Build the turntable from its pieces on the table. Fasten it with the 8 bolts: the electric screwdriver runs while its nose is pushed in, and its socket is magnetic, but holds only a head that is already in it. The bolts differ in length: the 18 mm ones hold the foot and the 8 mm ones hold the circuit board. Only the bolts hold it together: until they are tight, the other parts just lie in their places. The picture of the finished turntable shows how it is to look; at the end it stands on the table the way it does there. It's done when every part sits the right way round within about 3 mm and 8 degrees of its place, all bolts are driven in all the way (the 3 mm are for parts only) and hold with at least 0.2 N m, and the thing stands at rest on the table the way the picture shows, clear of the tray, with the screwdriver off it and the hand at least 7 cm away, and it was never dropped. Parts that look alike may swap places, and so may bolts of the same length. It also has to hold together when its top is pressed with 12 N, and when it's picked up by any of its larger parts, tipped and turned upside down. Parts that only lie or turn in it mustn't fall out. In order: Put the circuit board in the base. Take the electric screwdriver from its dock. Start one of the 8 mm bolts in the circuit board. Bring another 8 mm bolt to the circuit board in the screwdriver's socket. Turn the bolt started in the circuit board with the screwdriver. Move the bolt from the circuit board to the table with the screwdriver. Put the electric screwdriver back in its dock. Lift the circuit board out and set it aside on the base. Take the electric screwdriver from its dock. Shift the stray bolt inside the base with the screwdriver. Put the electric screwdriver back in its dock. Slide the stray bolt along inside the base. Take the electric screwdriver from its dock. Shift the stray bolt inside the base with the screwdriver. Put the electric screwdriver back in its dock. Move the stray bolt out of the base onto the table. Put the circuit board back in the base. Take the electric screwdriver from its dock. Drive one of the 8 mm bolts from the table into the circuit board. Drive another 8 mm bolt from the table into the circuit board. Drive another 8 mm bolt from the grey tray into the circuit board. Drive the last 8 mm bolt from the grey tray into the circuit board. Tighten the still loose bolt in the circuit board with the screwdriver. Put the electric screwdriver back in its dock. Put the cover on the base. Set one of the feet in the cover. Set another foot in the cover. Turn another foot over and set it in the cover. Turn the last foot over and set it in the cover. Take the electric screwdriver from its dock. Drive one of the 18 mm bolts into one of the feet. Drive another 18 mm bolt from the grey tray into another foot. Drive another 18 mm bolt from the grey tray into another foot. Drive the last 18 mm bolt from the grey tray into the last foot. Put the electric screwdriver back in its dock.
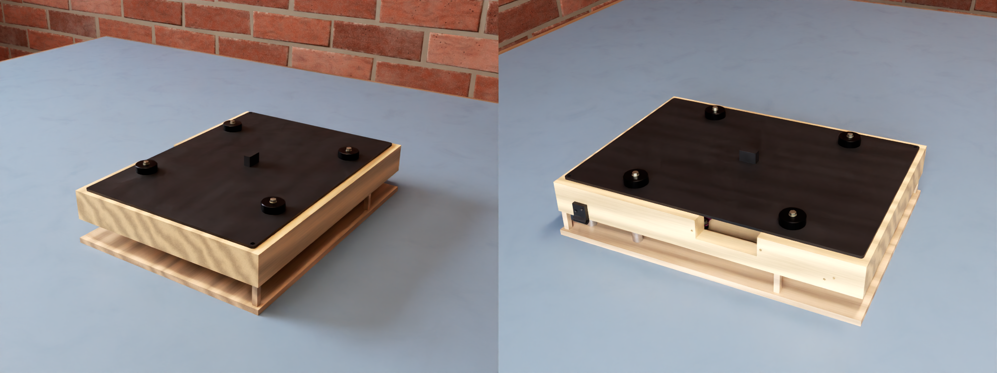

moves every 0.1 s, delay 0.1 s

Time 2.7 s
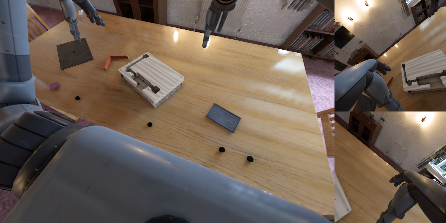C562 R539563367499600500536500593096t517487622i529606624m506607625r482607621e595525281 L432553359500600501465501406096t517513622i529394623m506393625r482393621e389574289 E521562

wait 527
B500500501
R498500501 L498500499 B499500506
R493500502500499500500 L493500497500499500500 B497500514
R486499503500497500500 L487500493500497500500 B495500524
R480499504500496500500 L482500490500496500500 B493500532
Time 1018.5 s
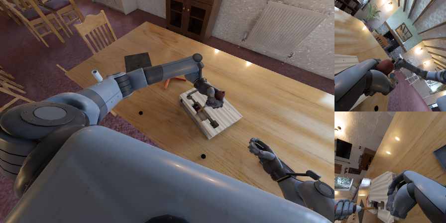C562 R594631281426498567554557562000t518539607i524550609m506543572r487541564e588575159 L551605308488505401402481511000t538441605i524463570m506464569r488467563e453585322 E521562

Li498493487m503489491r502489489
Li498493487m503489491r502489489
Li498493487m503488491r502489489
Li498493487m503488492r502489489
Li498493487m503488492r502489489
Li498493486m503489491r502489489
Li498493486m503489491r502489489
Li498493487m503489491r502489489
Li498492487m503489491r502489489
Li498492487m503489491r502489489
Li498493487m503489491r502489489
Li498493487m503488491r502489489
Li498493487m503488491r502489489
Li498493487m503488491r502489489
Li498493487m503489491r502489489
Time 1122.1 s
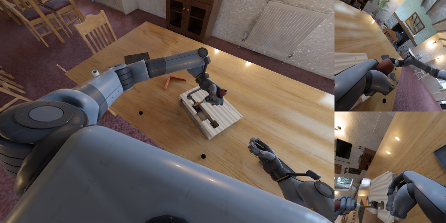C562 R594631281426498567554557562000t518539607i524550609m506543572r487541564e588575159 L553606313487515402406466508000t538441605i524463570m506464569r487467563e455579326 E521562

Li498492487m503489491r502489490
Li498492487m503489491r502489490
Li498492486m503489491r502489490
Li498492486m503489490r502489490
Li498492486m503489490r502489490
L499499502500500500500i498492487m503489491r502489490
L497499504499500499500i498492487m503489491r502489490
L495498507497499498500i498492487m503489491r502489490
L493497509496499497500i498492486m503489491r502489490
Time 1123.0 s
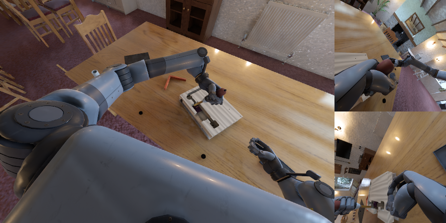C562 R594631281426498567554557562000t518539607i524550609m506543572r487541564e588575159 L552606314487513402406467508000t538441605i524463570m506464569r487467563e454579326 E521562

L493498510495499497500i498492486m503489491r502489490
L493498509494500497500i498492487m503489491r502489490
L494500508496500498500i498492487m503489491r502489490
L496502505498500499500i498492487m503489491r502489490
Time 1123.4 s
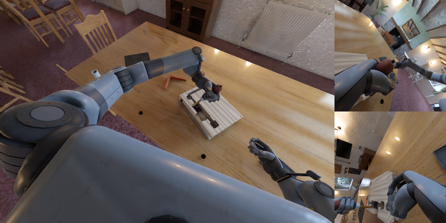C562 R594631281426498567554557562000t518539607i524550609m506543572r487541564e588575159 L549605318488505401405472510000t538441605i524463570m506464569r487467563e455581325 E521562

L497503503i498492486m503489490r502489490
L498503501i498492486m503489490r502489490
Li498492487m503489491r502489490
L500500500i498492487m503489491r502489490
